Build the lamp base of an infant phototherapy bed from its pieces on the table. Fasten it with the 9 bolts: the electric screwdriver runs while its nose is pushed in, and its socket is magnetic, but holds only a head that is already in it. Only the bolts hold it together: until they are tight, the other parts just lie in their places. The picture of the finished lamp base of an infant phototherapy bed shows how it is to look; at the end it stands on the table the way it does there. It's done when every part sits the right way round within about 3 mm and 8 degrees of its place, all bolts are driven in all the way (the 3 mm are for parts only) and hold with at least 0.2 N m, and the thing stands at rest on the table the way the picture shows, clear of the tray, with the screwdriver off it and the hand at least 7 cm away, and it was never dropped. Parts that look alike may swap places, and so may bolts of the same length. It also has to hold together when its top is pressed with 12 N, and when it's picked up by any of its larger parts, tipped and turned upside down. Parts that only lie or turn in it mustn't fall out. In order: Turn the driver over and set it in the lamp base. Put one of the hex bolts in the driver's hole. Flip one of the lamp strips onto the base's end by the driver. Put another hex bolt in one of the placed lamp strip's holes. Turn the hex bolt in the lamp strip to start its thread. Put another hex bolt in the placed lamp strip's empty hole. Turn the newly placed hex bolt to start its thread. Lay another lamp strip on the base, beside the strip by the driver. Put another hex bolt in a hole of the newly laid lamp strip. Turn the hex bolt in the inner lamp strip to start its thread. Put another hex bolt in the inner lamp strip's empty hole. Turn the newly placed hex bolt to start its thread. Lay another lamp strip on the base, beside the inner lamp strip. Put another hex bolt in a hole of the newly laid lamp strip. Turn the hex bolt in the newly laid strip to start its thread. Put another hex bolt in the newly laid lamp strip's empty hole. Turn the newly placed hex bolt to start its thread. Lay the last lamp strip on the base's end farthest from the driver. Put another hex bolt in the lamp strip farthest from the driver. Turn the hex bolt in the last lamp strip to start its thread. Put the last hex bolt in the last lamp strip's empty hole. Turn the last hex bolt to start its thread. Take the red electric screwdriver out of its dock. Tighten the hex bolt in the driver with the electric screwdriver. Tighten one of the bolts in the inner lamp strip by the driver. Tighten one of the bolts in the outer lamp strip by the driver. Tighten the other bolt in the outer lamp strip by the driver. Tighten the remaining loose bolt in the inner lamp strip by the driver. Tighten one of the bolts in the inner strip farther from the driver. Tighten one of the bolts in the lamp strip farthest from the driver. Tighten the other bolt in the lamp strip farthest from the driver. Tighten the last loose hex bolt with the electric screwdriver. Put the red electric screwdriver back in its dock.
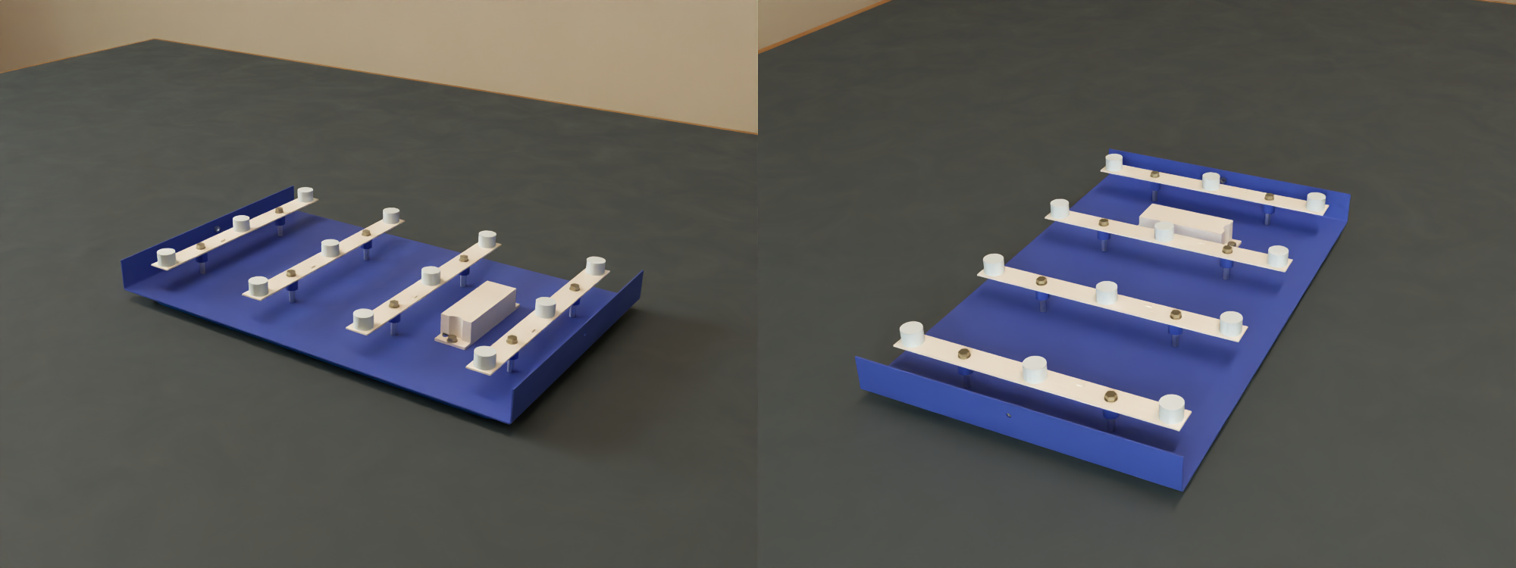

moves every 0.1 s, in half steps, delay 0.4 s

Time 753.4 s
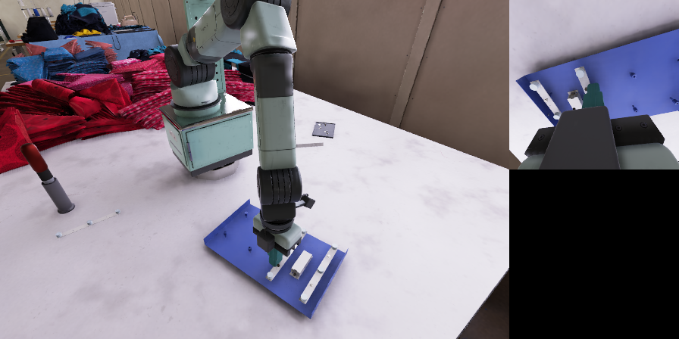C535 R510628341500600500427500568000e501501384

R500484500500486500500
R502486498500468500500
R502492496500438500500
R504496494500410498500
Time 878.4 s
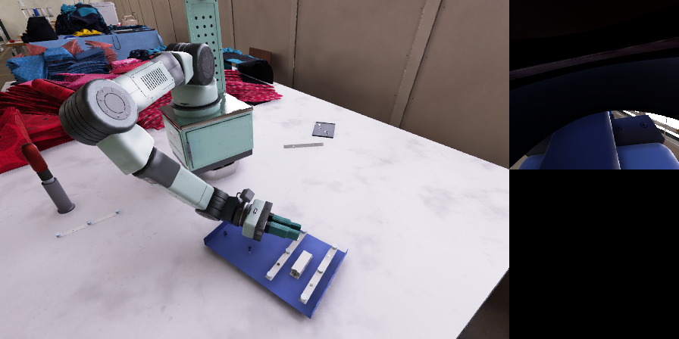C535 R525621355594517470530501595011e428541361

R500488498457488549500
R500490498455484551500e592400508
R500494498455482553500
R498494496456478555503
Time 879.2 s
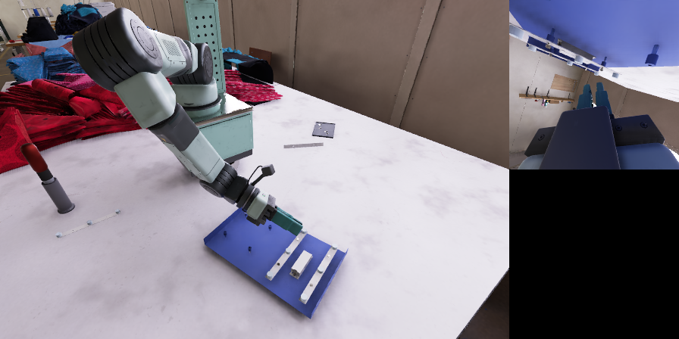C535 R525617355582547467505551586011e449514362

R496496500469464554500e598444564
R496498500473462554500
R496496500475458555500
R494498500479456553500
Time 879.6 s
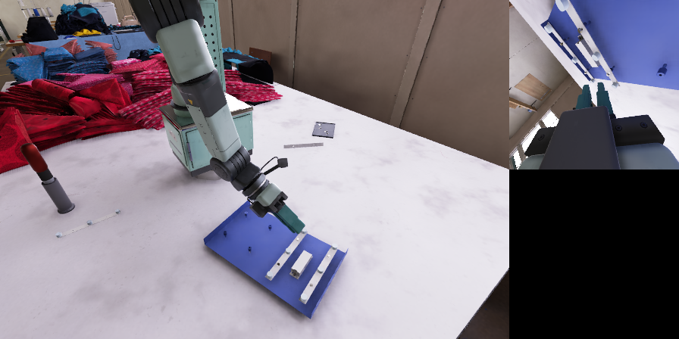C535 R525617355567566465468567567014e468498371

R496498500481452553500
R496498500483450553500
R496496500487452549500
R496496500491450550500
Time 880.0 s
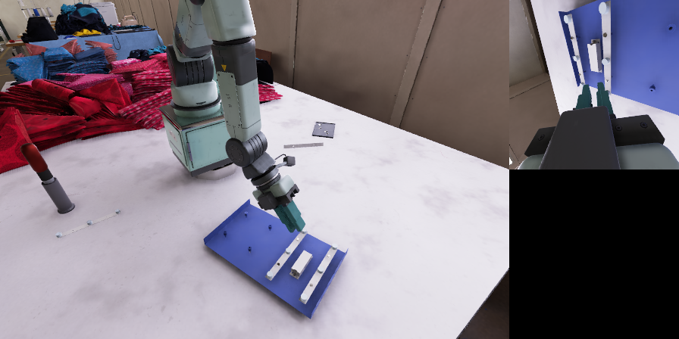C535 R524616355548581466429559538014e486488384

R496498500495448548500
R496500500499448546500
R494500502501448544500
R496500504505444544500
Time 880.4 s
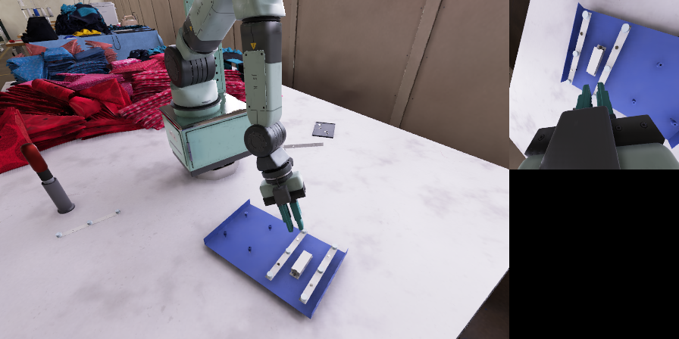C535 R523615355528590468405531503014e499484396

R496500504507444543500
R496500502512446539500
R498500502514442537500
R498500500516442535500e476520460
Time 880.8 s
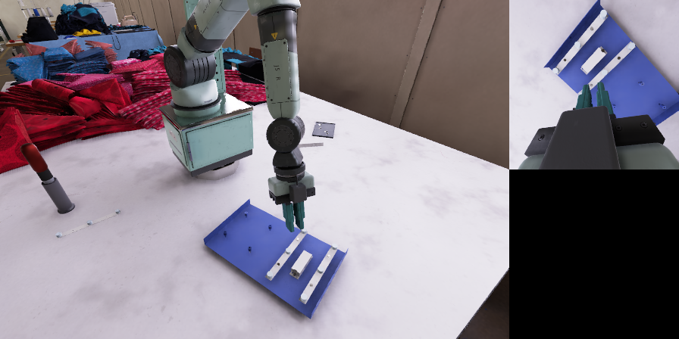C535 R522615355508596473406498466014e503484400

R500502502518440531500
R498504500519438523500
R500504500519436515500
R502504500519434511500
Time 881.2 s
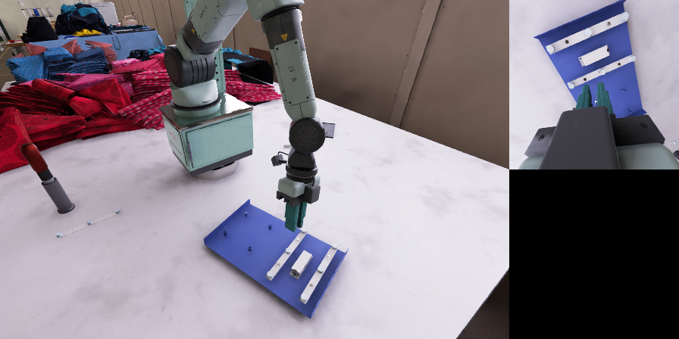C535 R521615355490597479431478431014e499486394

R506504500518434505500
R506506500518434501500
R506508502518432499500
R506508500518430499500
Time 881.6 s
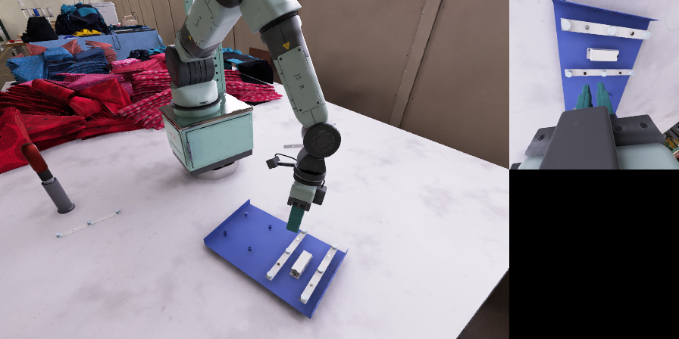C535 R521615355481597485477481405014e494491386

R506508502516432497500
R506510500516432495500
R506514500515432491500
R506518500515432491500
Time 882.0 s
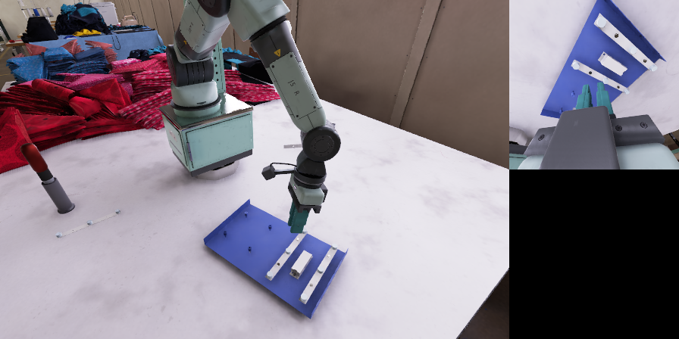C535 R522616355485598488518491402014e489492382

R506522502513438491500
R506522502511448491500e462536470
R504520500506464492500
R502516500504478496500
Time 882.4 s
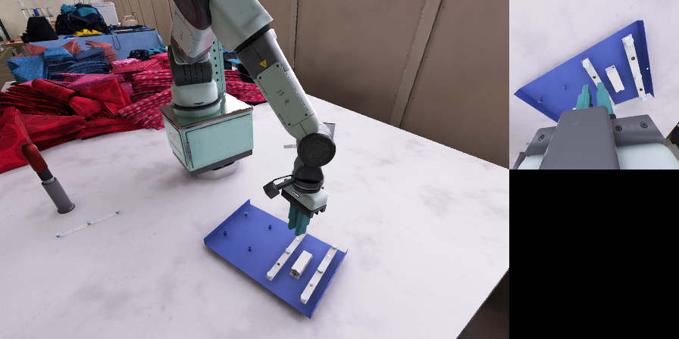C535 R523619355492599494562500422014e481496376

R502510500502490498500
hold
hold
hold
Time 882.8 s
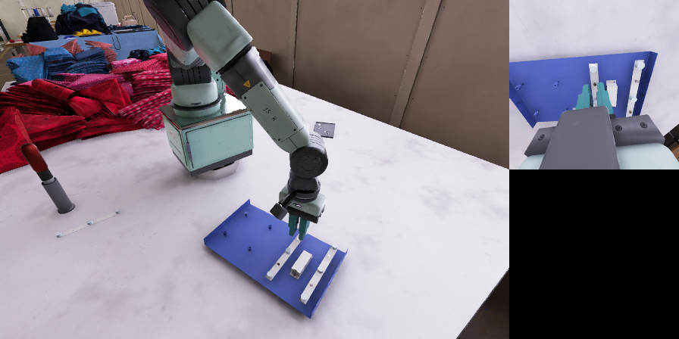C535 R524623356499600500586501450014e473502370

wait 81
R500502500500500500486
R500504500
R500506500
R500508500
R500508500
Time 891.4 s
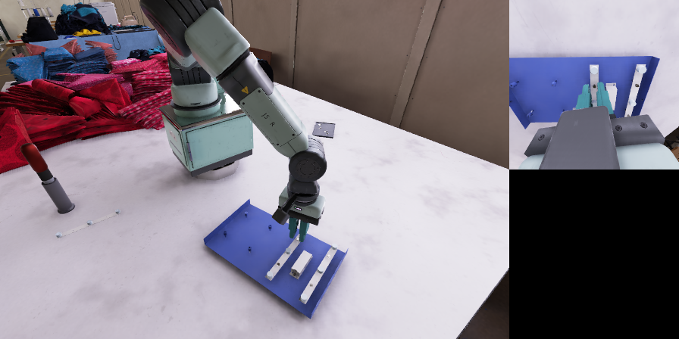C535 R525624356500600501588500453014e473504369

R500506500
R500504500
R500504500
R500504500
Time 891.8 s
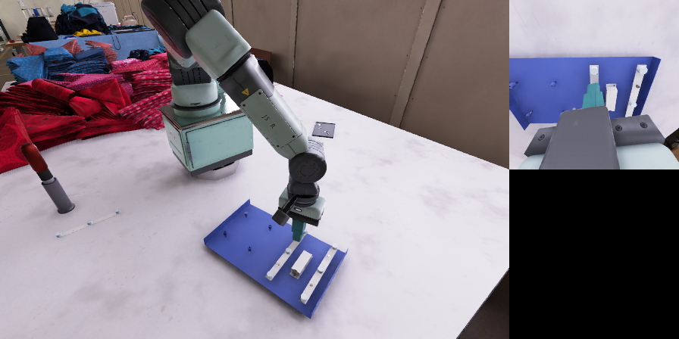C535 R525625356500600501589500453000e473505369

hold
hold
hold
hold
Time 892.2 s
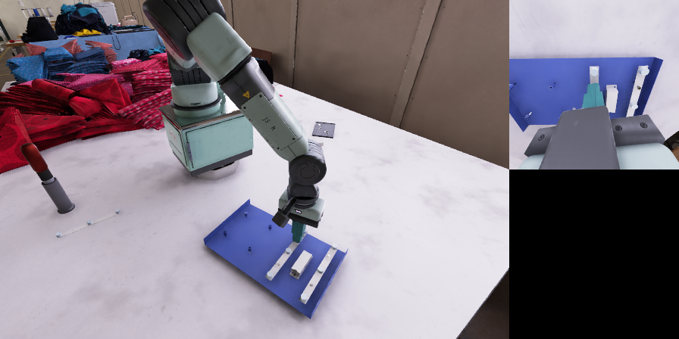C535 R525626356500600501588501453000e474506368

hold
hold
hold
hold
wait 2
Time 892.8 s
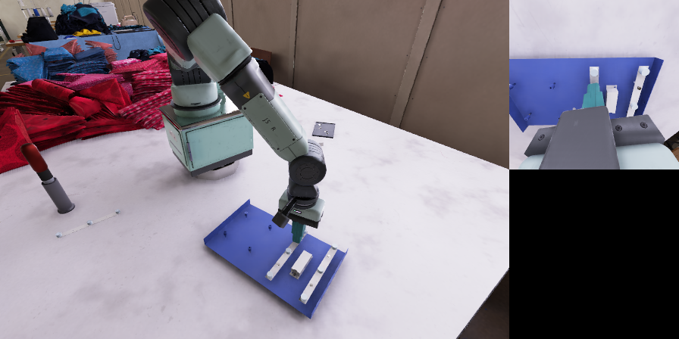C535 R525626356500600501588500453000e474506368

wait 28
R500502500
R500502500500502500500
R500504502500532500500
R500504502500570500500
R500504502500594500500
R500504500500602502500
R500504500500602502500
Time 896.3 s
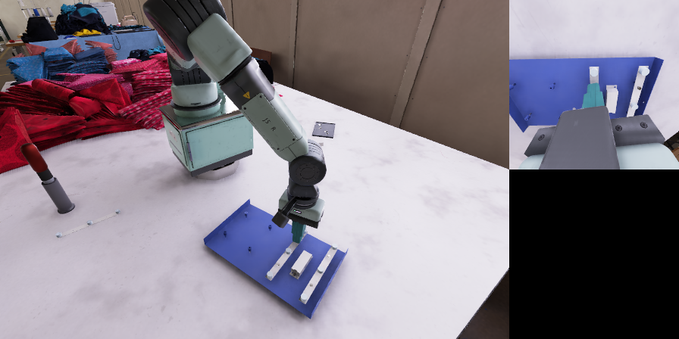C535 R525627356500600501587500452000e474506368

R500504502500600502500
R500504502500602500500
R500504502500602500500
R500504500500602502500
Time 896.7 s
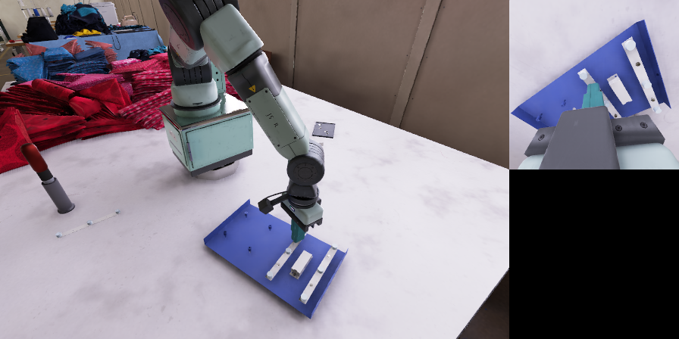C535 R525627356500600501532501405000e481501373

R500504500500600502500
R500504500500602502500
R500504502500602500500
R500504502500600500500
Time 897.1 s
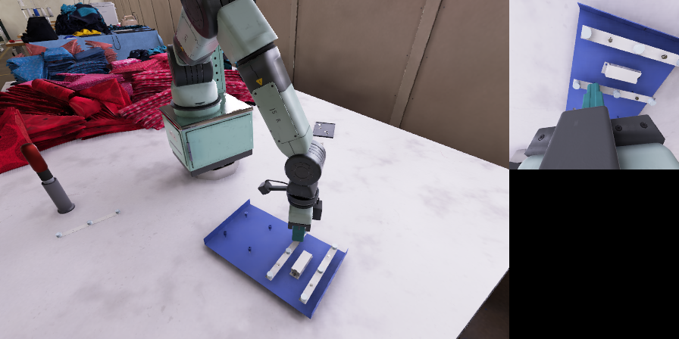C535 R525627356500600500471501404000e486499376

R500504500500602500500
R500504500500600502500
R500504500500602502500
R500504502500602502500
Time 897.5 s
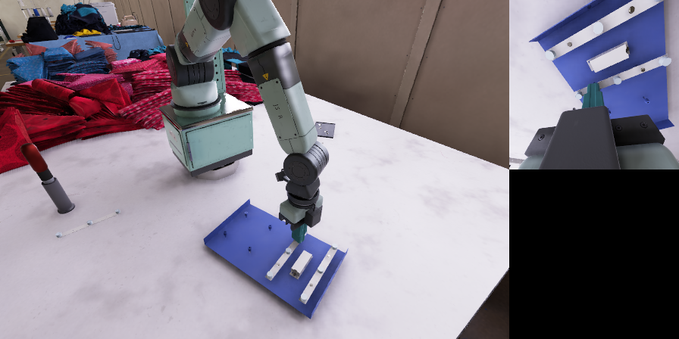C535 R525627356500600501416500446000e492497380

R500504502500600500500
R500502500500602500500
R500504500500602502500
R500504502500604502500
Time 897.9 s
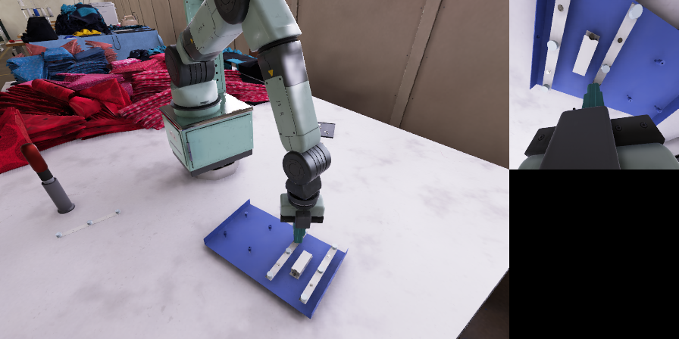C535 R525627356500600501401500514000e498497385

R500504502500602502500
R500504502498602500500
R500504500498600500500
R500502502500600500500
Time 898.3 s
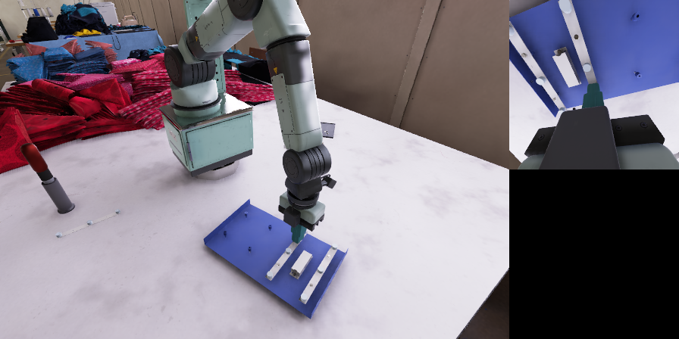C535 R525627356500600501434499575000e504497389

R500504502500602502500
R500504502500602502500
R500504502500600500500
R500504500500598500500
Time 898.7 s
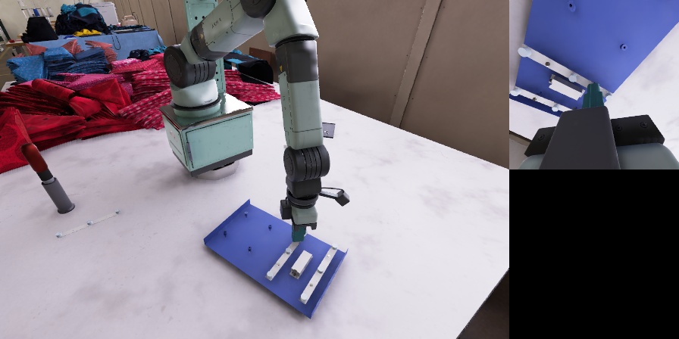C535 R525627356500600500508500600000e511498395

R500502500500596502500
R500502500500564502500
R500502500500526500500
hold
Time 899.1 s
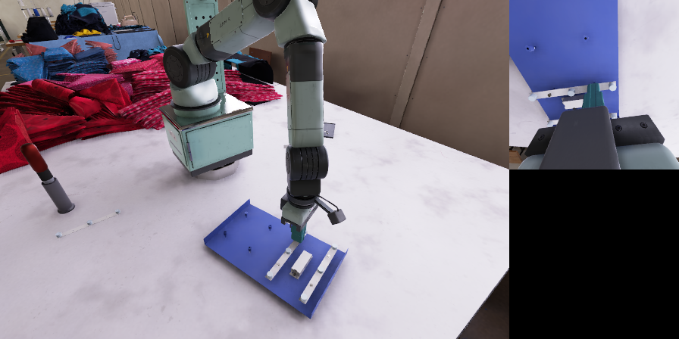C535 R525627356500600500566500576000e516500399

hold
Re517512515
hold
hold
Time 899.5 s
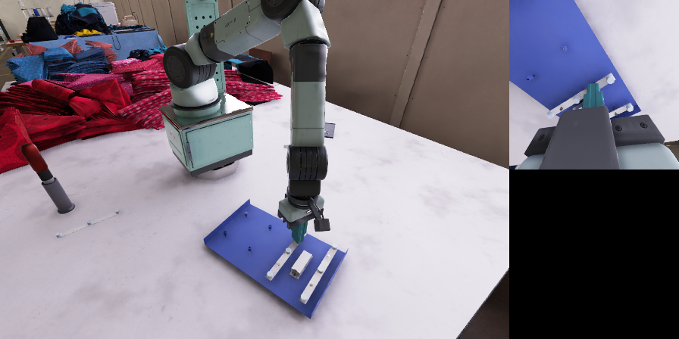C535 R525627356500600501589500546000e520502403

R500502502
hold
hold
hold
